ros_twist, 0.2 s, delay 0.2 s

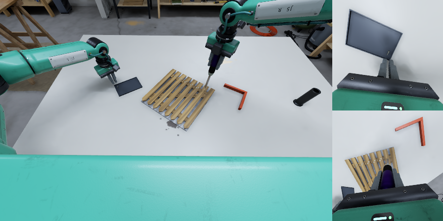R 610 -212 208, 0 0 -100, -64 -77 0, 29. L 664 311 43, 0 0 -100, -66 75 0, 7. Base. Camera 125 1 606, 52 0 -86, 1 -100 0

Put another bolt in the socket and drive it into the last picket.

right_twist: {linear: {x: 0.006, y: -0.004, z: -0.051}, angular: {x: 0.00, y: 0.00, z: 0.00}}
right_gripper: {position: 0.000}
left_twist: {linear: {x: -0.015, y: -0.020, z: -0.053}, angular: {x: 0.00, y: -0.04, z: -0.11}}
left_gripper: {position: 0.007}
cmd_vel: {linear: {x: 0.000, y: 0.000}, angular: {z: 0.00}}
